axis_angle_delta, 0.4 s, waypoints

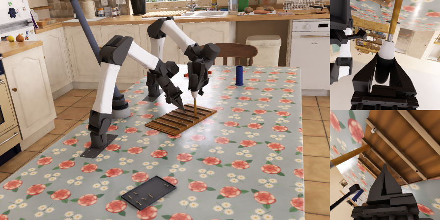R 316 41 792, 46 20 -86, -78 -37 -51, 0. L 377 7 913, -12 -98 -17, 99 -12 0, 36. Camera 767 -1321 1389, -34 86 -38, 94 34 -7

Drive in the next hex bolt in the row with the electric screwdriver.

right position: 0.0 0.0 0.0; rotation: -0.07 0.98 0.19 0.1
left position: 0.2 -0.2 3.3; rotation: -0.42 -0.90 -0.10 4.5; gripper: 3.4
